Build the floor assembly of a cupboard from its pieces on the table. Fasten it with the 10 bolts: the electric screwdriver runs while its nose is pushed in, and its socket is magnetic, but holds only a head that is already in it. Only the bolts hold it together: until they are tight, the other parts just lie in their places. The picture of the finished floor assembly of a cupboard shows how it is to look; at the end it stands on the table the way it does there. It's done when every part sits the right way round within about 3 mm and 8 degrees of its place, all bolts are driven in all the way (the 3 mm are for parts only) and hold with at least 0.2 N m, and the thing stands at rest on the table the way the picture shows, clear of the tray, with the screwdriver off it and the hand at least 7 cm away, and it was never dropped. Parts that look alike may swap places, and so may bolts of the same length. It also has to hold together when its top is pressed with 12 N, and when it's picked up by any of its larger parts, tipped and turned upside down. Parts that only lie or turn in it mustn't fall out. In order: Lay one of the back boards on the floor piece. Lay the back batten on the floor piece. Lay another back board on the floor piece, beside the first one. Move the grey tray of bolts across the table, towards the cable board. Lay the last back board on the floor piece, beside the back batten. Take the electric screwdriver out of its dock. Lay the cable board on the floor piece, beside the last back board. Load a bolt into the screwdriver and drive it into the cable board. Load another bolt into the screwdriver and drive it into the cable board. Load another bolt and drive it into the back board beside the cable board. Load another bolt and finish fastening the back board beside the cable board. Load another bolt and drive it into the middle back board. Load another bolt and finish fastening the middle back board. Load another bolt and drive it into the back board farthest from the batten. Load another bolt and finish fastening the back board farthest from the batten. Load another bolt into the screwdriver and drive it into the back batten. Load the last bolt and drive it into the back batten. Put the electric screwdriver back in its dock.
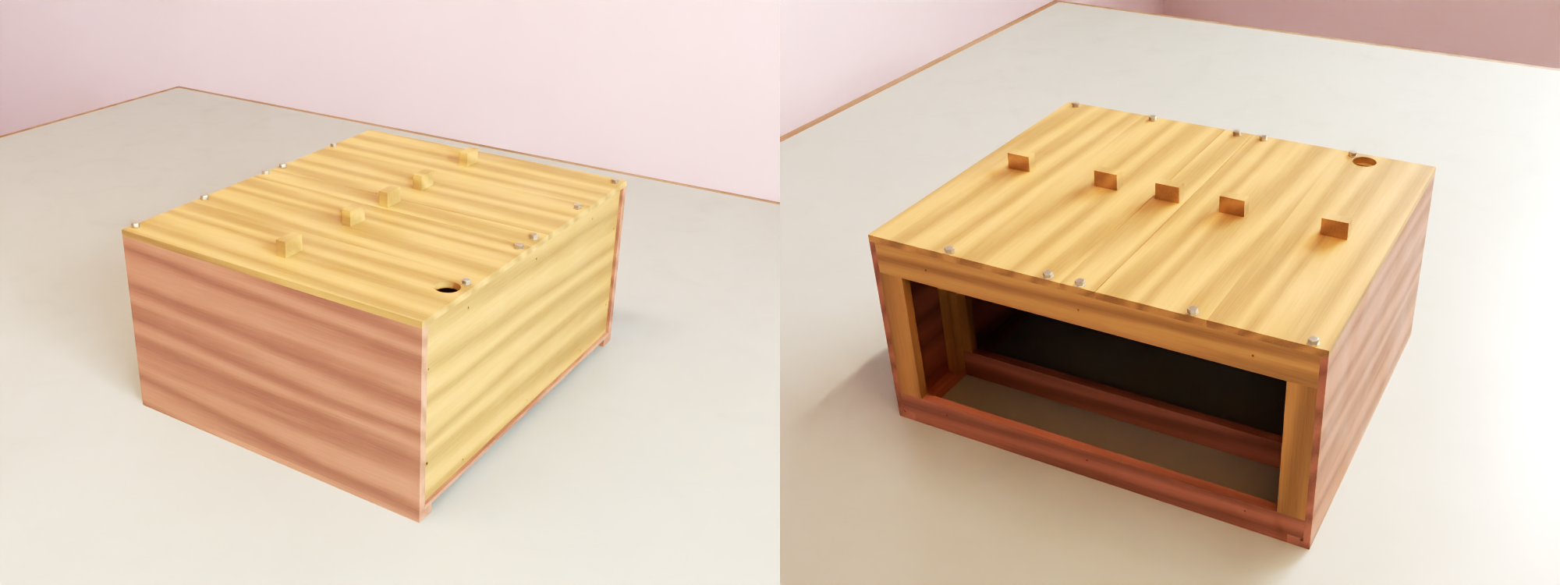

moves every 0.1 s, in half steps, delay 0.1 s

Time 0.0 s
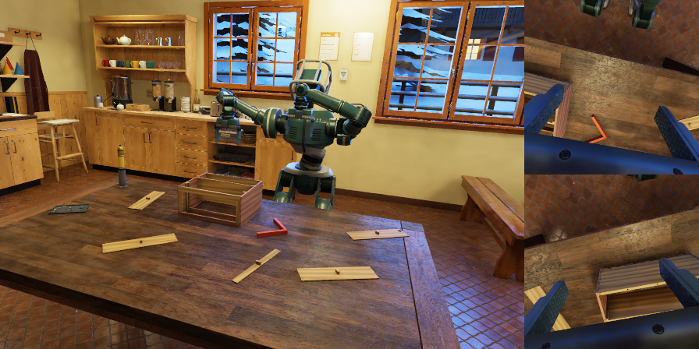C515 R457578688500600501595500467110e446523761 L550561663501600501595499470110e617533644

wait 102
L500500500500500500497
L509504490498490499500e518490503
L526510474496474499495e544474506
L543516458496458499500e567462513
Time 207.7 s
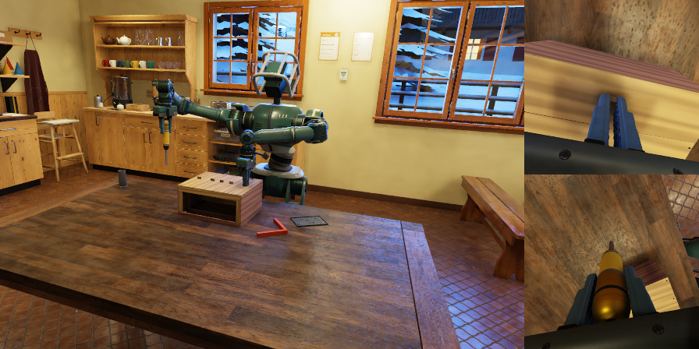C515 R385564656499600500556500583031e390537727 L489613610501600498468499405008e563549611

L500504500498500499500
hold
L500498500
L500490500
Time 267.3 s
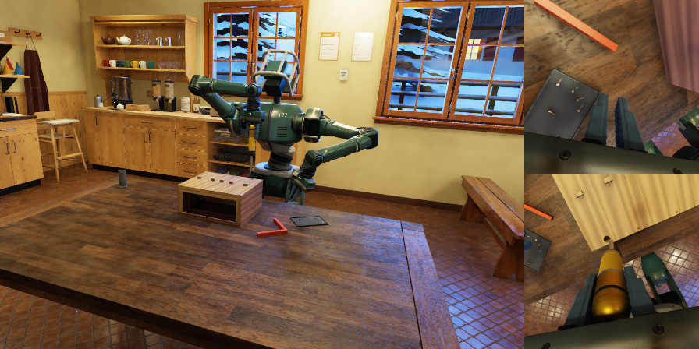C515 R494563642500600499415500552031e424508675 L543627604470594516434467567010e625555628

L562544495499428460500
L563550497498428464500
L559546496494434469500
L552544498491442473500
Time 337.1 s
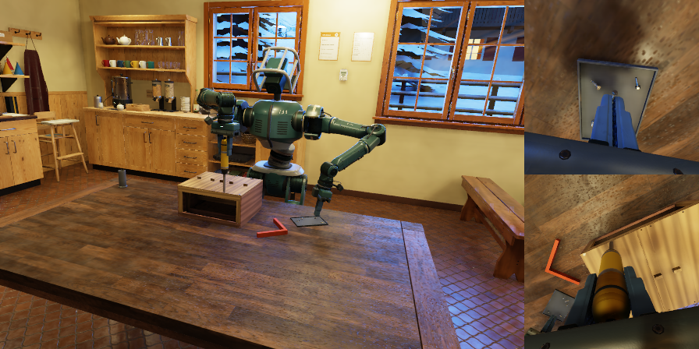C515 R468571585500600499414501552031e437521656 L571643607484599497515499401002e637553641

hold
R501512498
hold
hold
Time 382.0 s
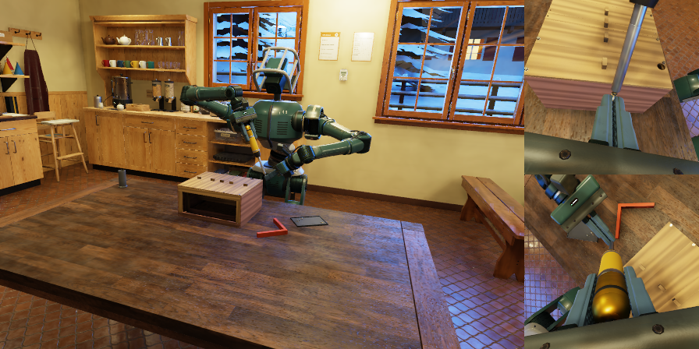C515 R495559615540589478422521441031e413520673 L510600606430560539547498588002e614559621

R502500501513532491500e503486505
R502498501518542488500
R500498500520546487500
R499498502520546487500
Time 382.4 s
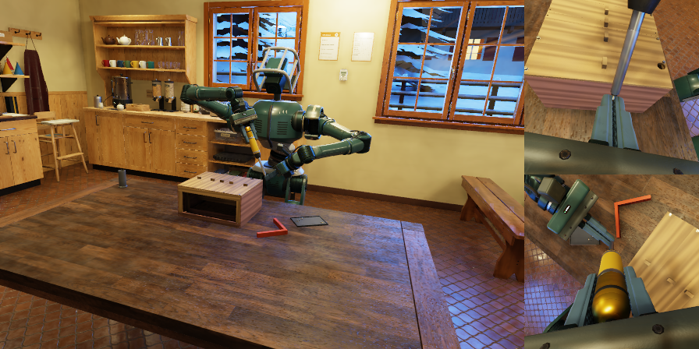C515 R495560615540589478412531463031e414518674 L510600606430560539547498588002e614559621

R499498502520546489500
R502498501520546489500
R502498501520546489500
R500500500520546489500
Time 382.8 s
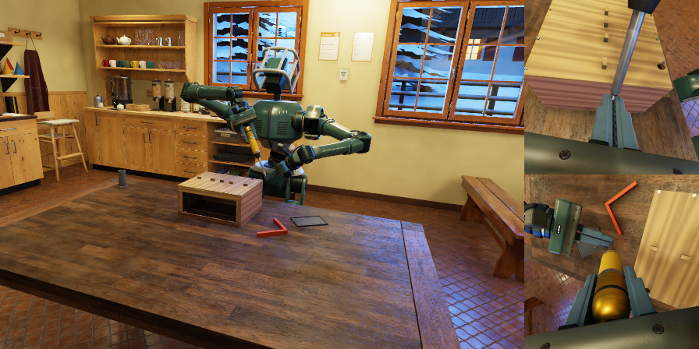C515 R495559614540589477409541500031e414515675 L510600606430560539547498588002e614559621

R500500500520546489500
R500498500520546489500
R500498500520546489500e507482506
R500500500513532491500
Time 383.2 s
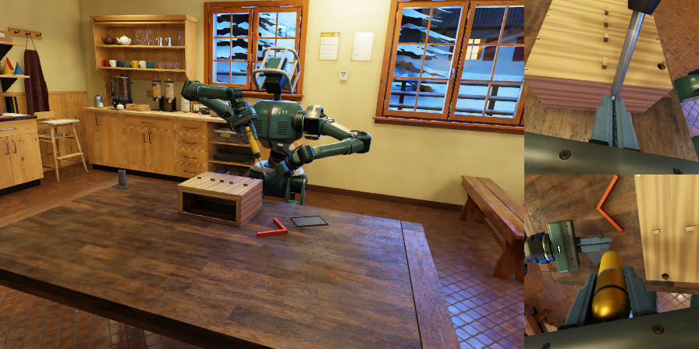C515 R494560613540589477419546536031e415513676 L510600606430560539547498588002e614559621

R500498500505514497500
hold
R498496501
R498494501
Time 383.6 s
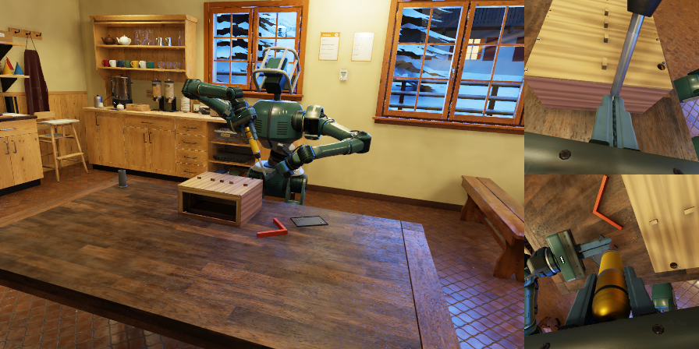C515 R494560613539589477424546547031e415512676 L510600606430560539547498588001e614559621

hold
hold
hold
hold
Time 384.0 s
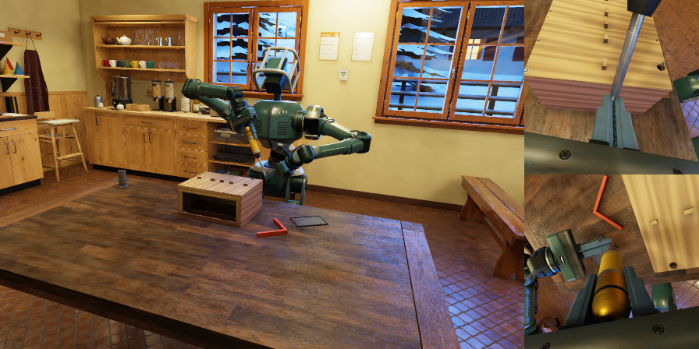C515 R494559613539589477424546547031e415512676 L510599606430559539547498588001e614559621

hold
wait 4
R499498502
hold
hold
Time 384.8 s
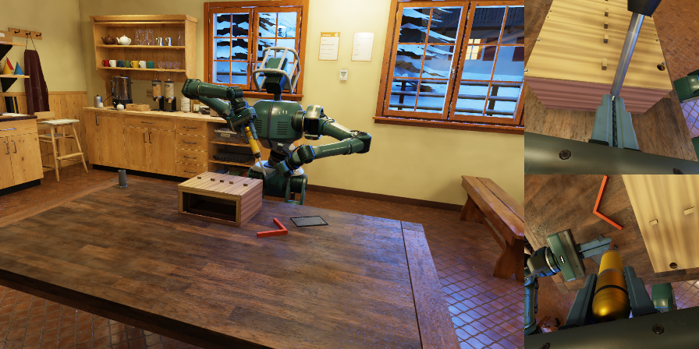C515 R494559613539589477424546546031e415512677 L510600606430559539547498588002e614559621

hold
hold
hold
hold
hold
hold
hold
hold
hold
hold
R500498500
hold
hold
R500498500
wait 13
L500500500500500500514
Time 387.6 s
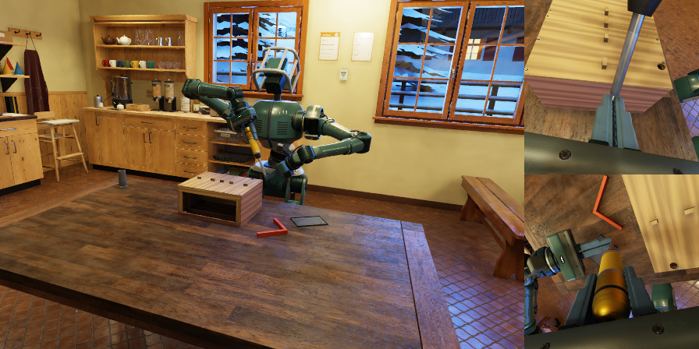C515 R494560613539589477424546546031e415512676 L510600606430560539547498588002e614559621

L500500500500500500508
hold
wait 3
R499496502
R498492501
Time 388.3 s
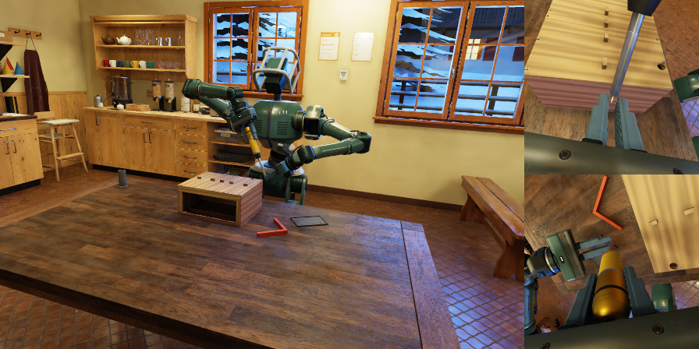C515 R494560613539589477424545547031e415512676 L510600606430560539547498588010e614559621

R493486502
R490478505
R481478501502500501500 L502500501
R467486491505500505500 L507500498
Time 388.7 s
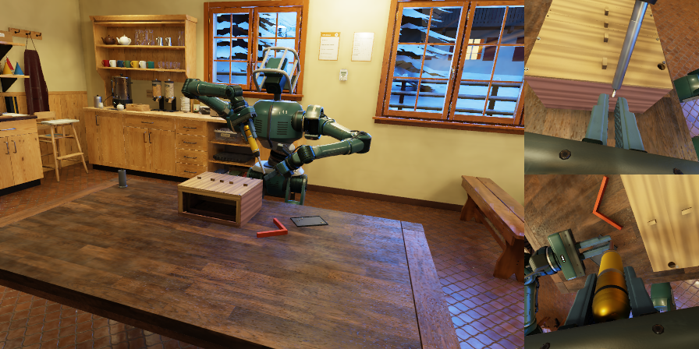C515 R493557614539589477424545546031e414511678 L510600606430560539547498588010e614559621

R448496479507500512500 L520508495500496494500
R434500469508500517500 L537522496503490482500
R424500466510500517500 L556536500504482470500
R421502465511502520500 L575548499503474459500
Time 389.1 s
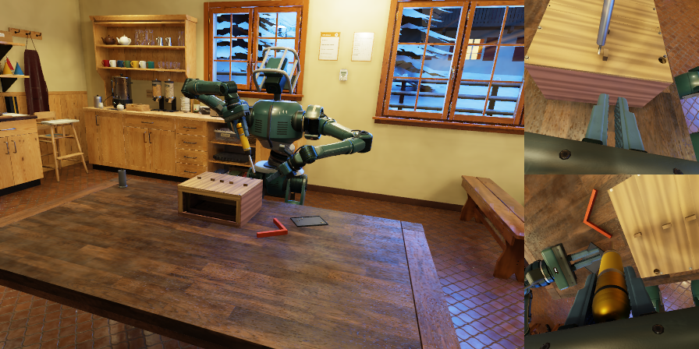C515 R481556609530594482420535549031e415511677 L516603605433565536543493590010e618557623

R419502464511502520500 L590556499503466453504
R418502466509500519500 L596558498504462451500
R418504466509500519500 L596558498501460452500
R419506464510500522500 L597556497496458455497
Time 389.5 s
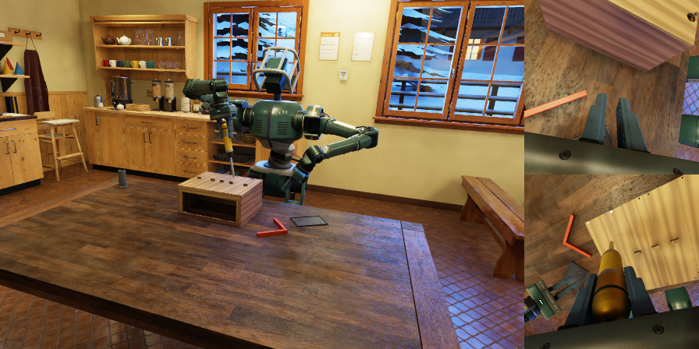C515 R464557601516598490416519551031e418512673 L534615605451584523514481597014e626553629

R423506463511500520500 L597554495494456457500
R430506468509500519500 L597556495491456458500
R446512476506500514500 L597556495489454459500
R468520487502500509500 L599556495486452463500
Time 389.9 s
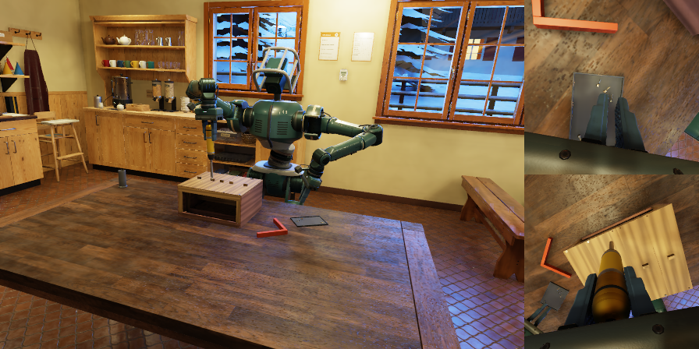C515 R448559594502600498415503552031e424514667 L554627603475597507477487597011e632552635

R487518496501500504500 L595552496483454466500
R496510499 L584548499484460470500e514502516
R500500500 L560542501487472480505
L530534498493484490500
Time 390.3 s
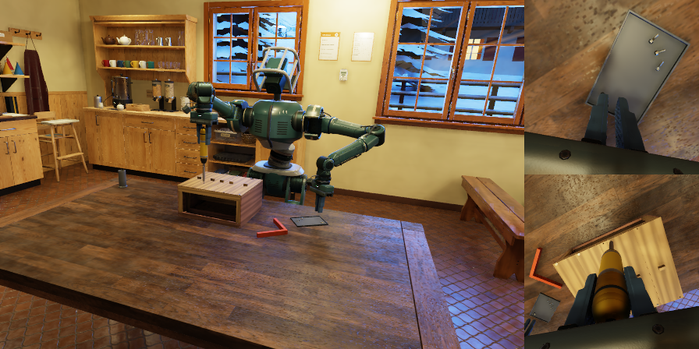C515 R445563592500600499415500552031e423515667 L573639602498600491447507585011e636553639

L511524499
L501510498498500499497
hold
L499500502500500500500
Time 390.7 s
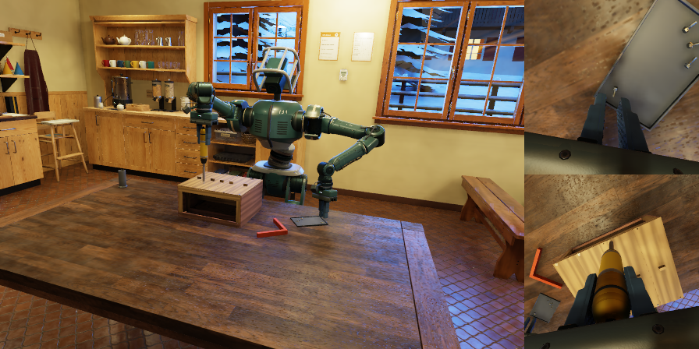C515 R446563593500600499415500552031e423515667 L575643602501599489444510582016e635554639

L500500500500500500507
hold
hold
hold
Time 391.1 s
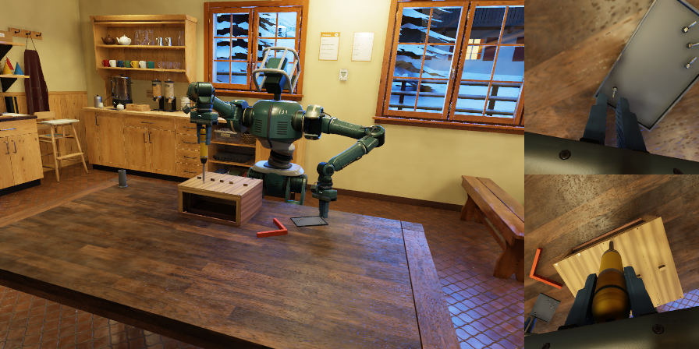C515 R446563593500600499415500552031e423515667 L575643602501599489444510582013e635554639

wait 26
R500502500 L499502502
R502514501 L498512501
R503524503e498502501 L498522501
R503524503 L498522499
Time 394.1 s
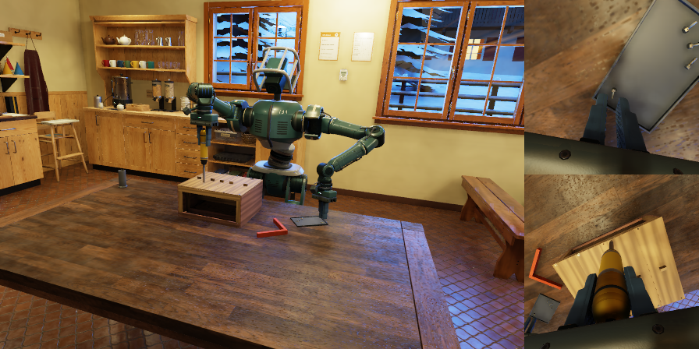C515 R446566593500600499415500552031e423516667 L575645602501599489444510582013e634555638

R502516501 L500520500
R502512501 L500516500
R502508501 L498514499
hold
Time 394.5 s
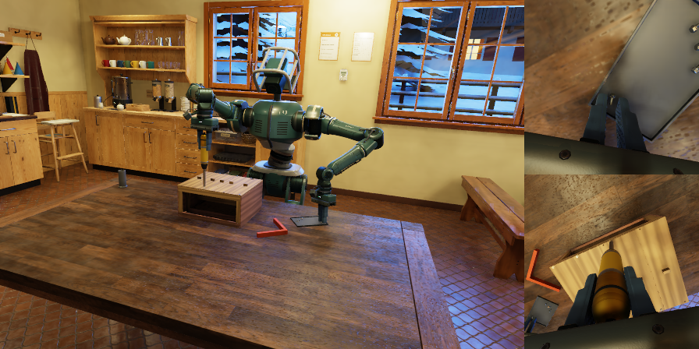C515 R446569593500600499415500552031e422517667 L575649602501599489444510582013e633556637

R500500500 L500502500
L500502500500500500494
hold
hold
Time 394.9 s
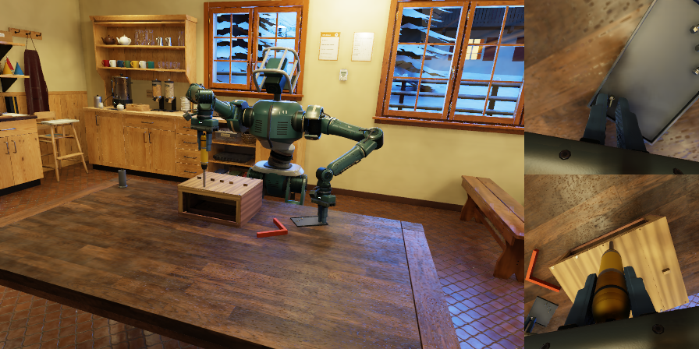C515 R446569593500600499415500552031e422517667 L574649602501599489444510582007e633557637

hold
hold
L502502499500500500497
hold
hold
